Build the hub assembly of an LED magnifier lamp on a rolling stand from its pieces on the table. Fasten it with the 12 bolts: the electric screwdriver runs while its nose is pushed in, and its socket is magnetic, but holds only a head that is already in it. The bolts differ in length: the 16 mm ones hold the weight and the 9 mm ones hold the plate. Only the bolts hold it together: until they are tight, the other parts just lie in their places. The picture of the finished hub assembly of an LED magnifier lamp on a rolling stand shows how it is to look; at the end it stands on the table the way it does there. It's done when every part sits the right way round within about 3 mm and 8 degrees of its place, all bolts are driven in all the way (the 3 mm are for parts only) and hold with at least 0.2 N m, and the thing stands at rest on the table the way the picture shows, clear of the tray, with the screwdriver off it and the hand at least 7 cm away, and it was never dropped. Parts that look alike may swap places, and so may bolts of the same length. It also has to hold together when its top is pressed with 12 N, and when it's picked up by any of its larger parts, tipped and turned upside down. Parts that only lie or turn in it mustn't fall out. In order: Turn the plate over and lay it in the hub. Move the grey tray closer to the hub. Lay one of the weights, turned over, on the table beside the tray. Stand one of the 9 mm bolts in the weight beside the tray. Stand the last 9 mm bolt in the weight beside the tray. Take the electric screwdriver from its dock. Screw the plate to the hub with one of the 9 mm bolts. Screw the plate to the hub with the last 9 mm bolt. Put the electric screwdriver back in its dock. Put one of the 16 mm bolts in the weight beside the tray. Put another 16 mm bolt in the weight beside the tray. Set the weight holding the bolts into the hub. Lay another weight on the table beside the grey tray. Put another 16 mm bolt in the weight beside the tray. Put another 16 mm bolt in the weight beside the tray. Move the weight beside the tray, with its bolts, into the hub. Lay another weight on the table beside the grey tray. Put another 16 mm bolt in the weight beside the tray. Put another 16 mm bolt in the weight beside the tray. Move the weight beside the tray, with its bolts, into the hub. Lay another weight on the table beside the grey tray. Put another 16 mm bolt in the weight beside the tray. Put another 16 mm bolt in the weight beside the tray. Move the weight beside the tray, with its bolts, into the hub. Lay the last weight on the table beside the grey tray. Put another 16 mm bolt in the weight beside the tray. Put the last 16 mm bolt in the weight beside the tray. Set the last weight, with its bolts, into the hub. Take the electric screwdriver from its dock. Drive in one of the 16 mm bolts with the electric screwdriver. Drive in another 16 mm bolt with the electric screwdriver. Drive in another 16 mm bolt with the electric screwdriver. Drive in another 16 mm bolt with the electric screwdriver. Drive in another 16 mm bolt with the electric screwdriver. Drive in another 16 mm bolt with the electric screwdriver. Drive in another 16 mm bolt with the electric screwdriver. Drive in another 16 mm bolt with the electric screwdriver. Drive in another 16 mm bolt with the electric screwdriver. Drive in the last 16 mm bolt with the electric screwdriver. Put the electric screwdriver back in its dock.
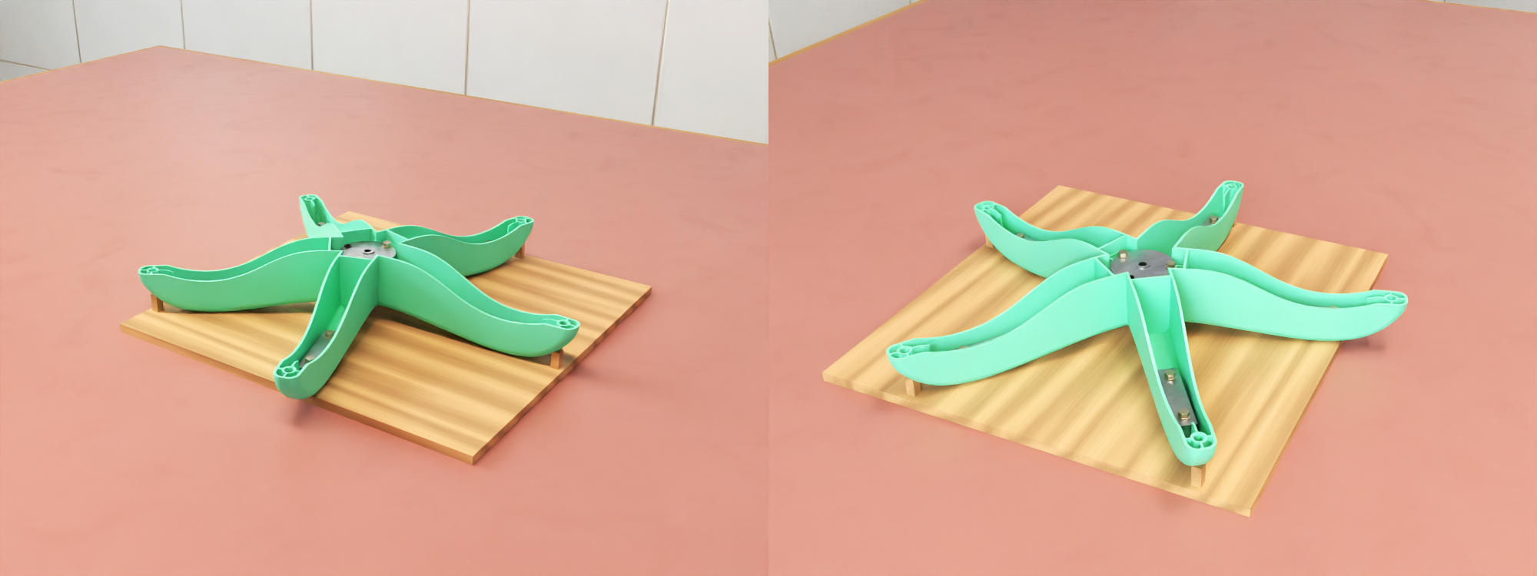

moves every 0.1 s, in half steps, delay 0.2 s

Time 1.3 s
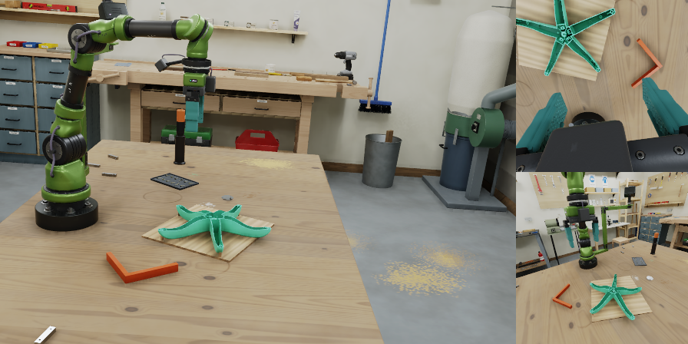C518 R466572573500600500498500400094e394525599

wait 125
R501502502
R503506510500504503500
R504512522500506507460
R509522538501510512460
R514534555501516514460
R516542565502520516461
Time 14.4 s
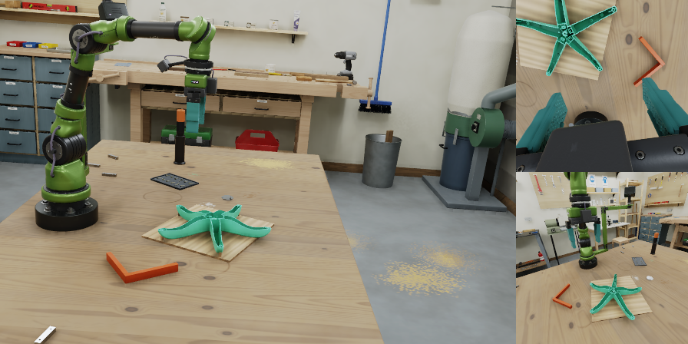C518 R466573575497600500496500400094e395525600

R518546571504520519500
R518550571504520519500
R518552571504522519500
R518554574504522519500
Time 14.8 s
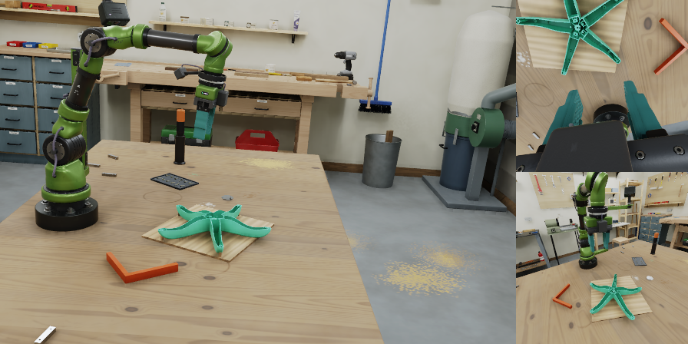C518 R470582589485599503482500402050e402528601

R519554576506520518500
R520556573509520518500
R520556573509520518500
R520558573508520517500
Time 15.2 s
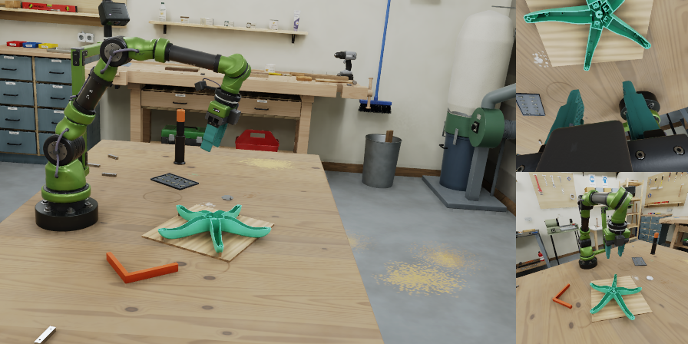C518 R474594605471595509466499406050e413533603

R520558570509520516500
R520558570511520514500
R520558570510520513500
R519558568510518513500
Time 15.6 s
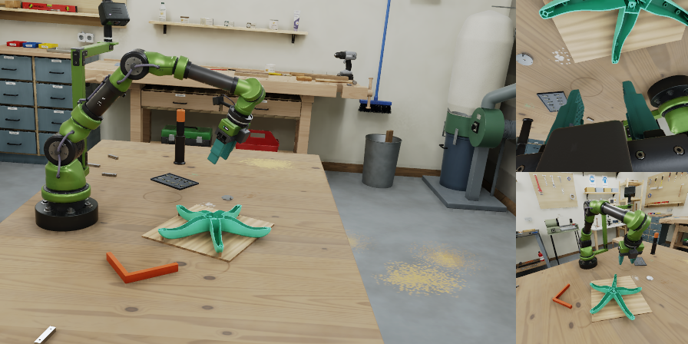C518 R479607621461590521452499412050e425541606

R520558567511518514500
R520560567511520514500
R520560567511520512500
R522562569513520510500
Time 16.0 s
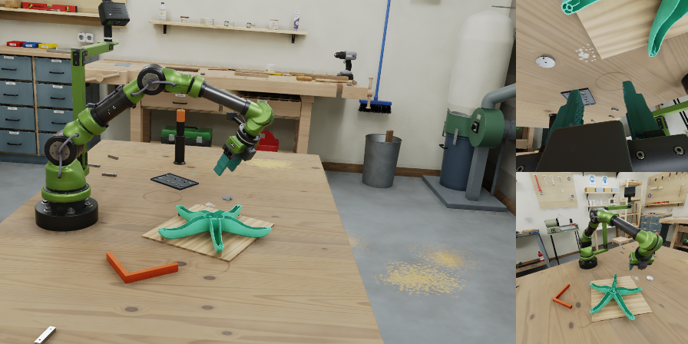C518 R483620637455583533440499420050e434551610

R522564569513518510500
R522566566513518510500
R522564559512518509500
R516556545510514507500
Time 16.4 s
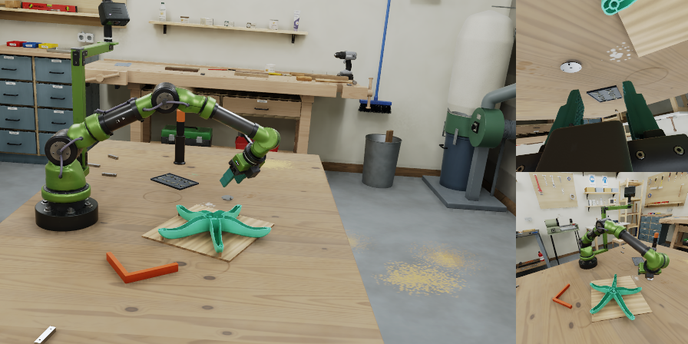C518 R487634652453575547429499429050e442564613

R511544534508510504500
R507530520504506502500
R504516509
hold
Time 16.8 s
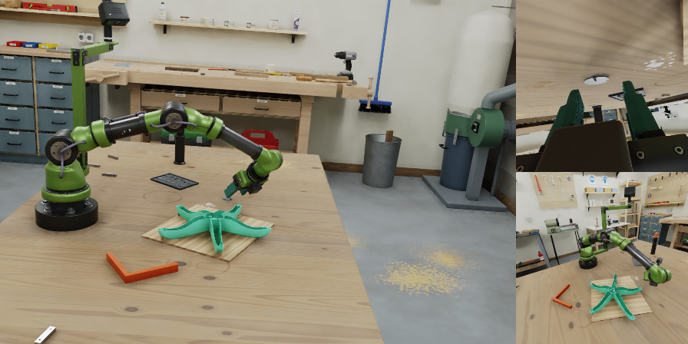C518 R491646663454568557422499437050e447576616

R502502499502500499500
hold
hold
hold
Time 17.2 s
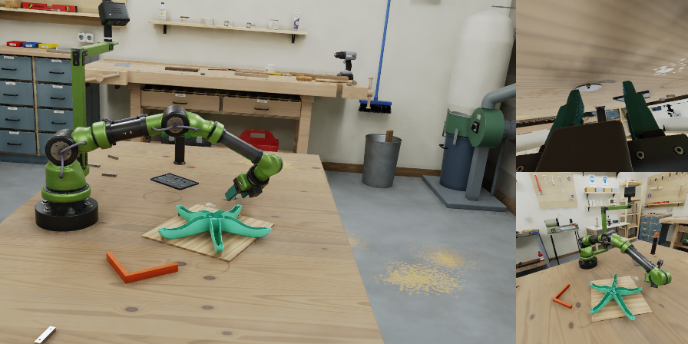C518 R491648664454567558421500438050e448579616

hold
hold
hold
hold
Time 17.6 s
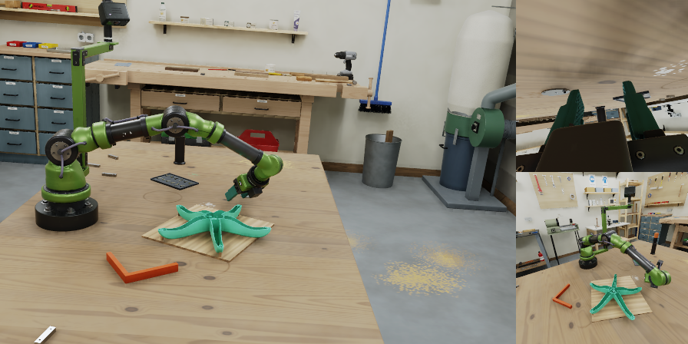C518 R491648664454567558421500438050e448579616

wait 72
R501500502500502500500
R502500503500506500500
R506498505500512500500
R514496509500522500500
R518496514500530500500
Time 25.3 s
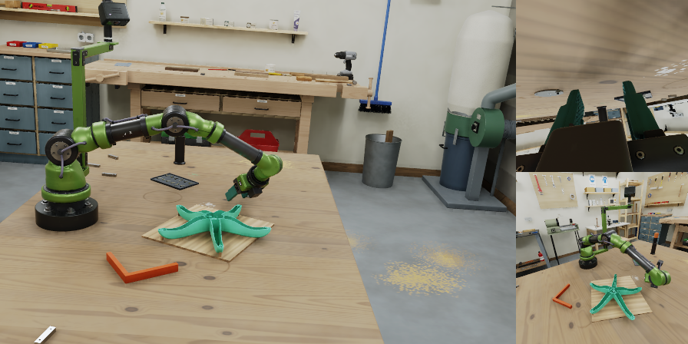C518 R492648664455567559420500440050e448578616

R522498516500538500500
R526500518500542500500
R529500518500544500500
R527500520499544498500
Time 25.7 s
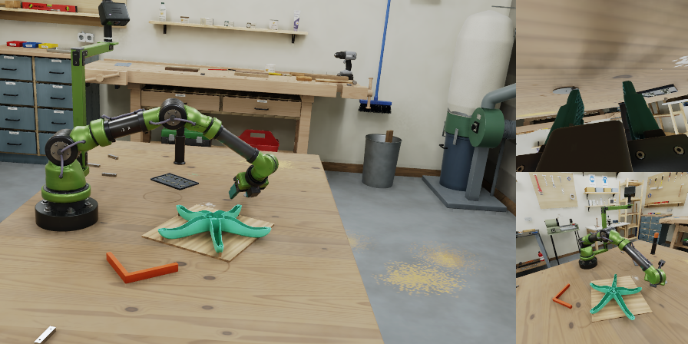C518 R495648667469567568409500459050e446572615

R524502515499538498500
R518504511500530500500
R512502506500520500500
R506500505500512500500
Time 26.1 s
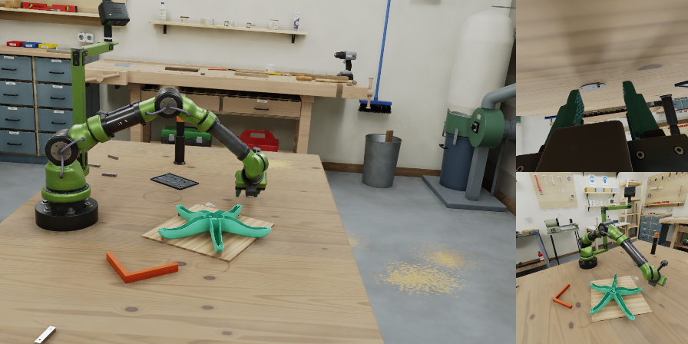C518 R501648671492567574401500489050e443565616

R504500502
hold
R500500500
hold
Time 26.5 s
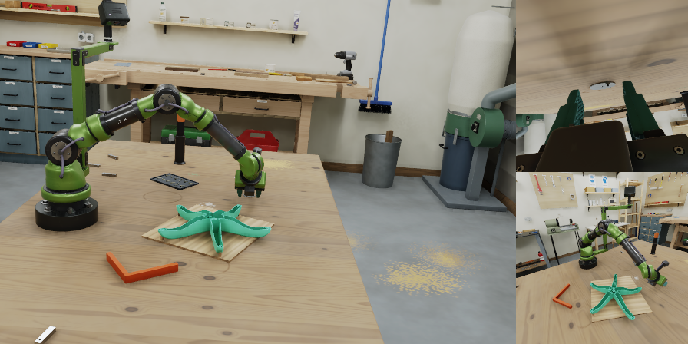C518 R503648672500567574400500500050e442564616

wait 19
R499500506
R500500513
R501500524
R501500534
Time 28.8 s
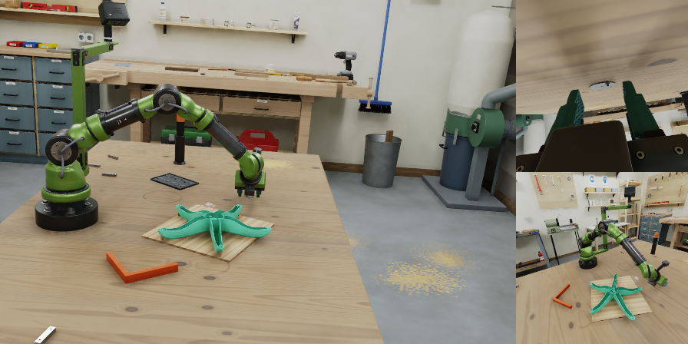C518 R503648673500567574400500500050e442564616

R502500539
R502500539
R500504530
R498508521
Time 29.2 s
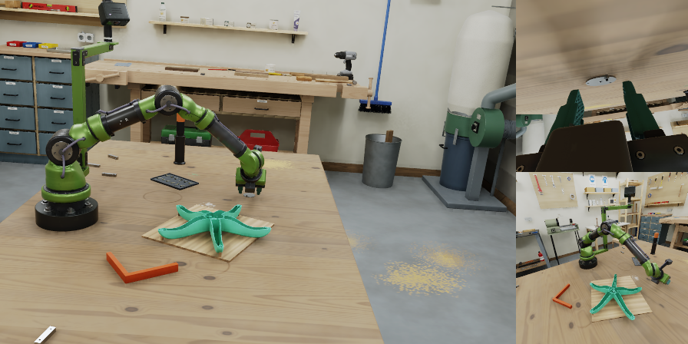C518 R503648680500567574400500500050e442565620

R500512513
R500512503
R500510500
R500508500
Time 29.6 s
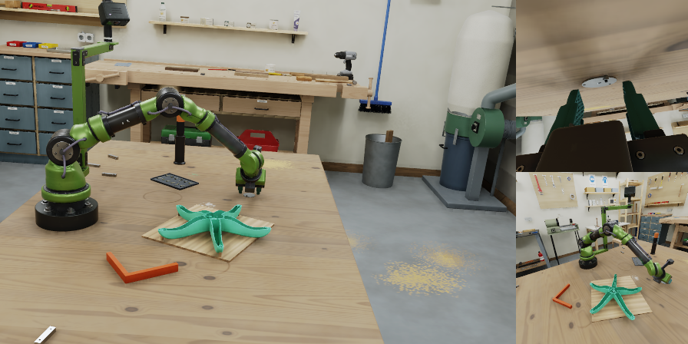C518 R503651684500567574400500500050e443567623

R500504500
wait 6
R500502500
R500500500500500500487
hold
hold
hold
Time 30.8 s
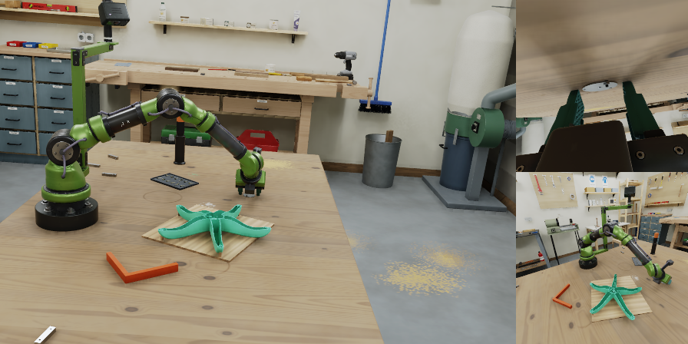C518 R503651684500567574400500500050e443568623

hold
hold
R500500500500500500496
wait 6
R500498500
R500492500
R500486500
R499476498497500500500
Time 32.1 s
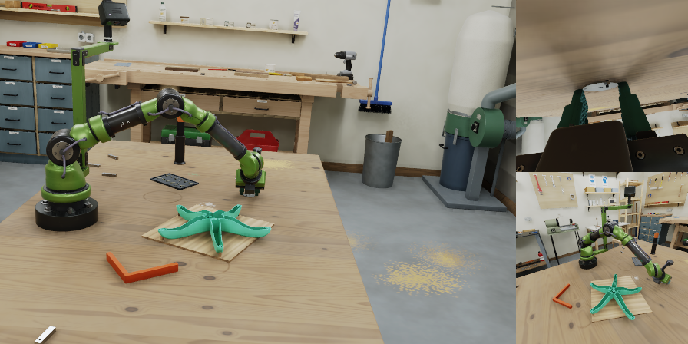C518 R503651684500567574400500500040e443568623

R496470498493500500500
R492472496484500499500
R486480491474498499500
R480490483463496500500
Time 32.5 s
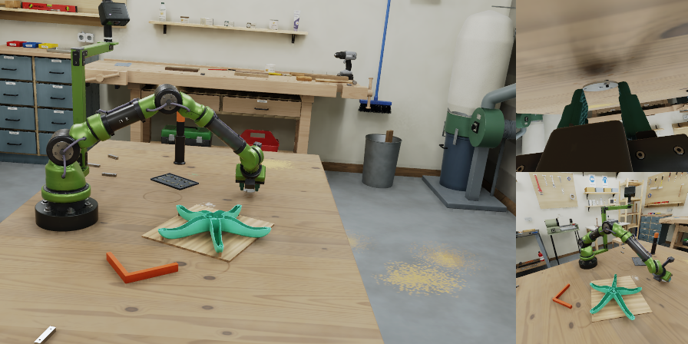C518 R503646684500569573400500500040e441564623

R474498479456494501500
R474502479453494500500
R475502476452494499500
R473502478450496497500
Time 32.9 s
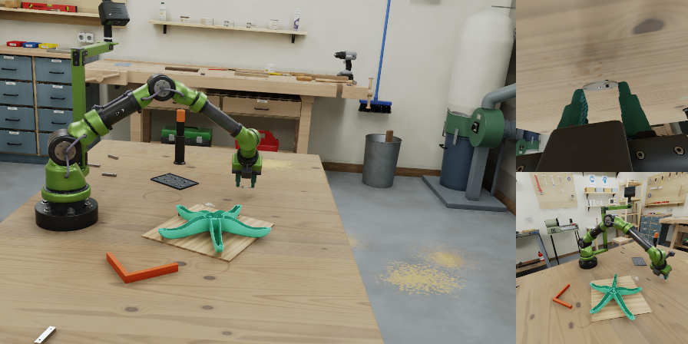C518 R498644681499585553400500497040e434557631

R473502478450496497500
R475502476450494497500
R475502476450494497500
R475502476452496496500
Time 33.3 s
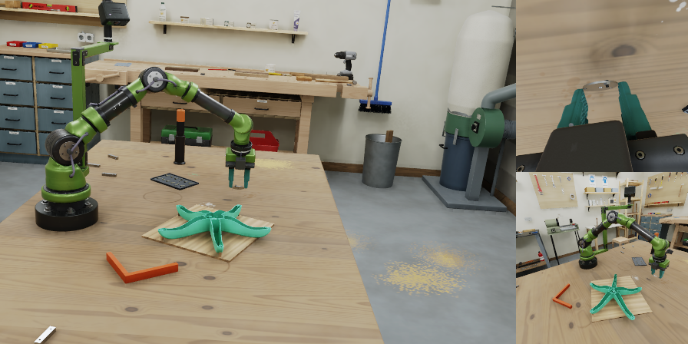C518 R492644675499599513400500493040e424556646

R475502476451496494500
R475500476451494494500
R475500476452494496500e477526542
R475500476451496494500e484526532
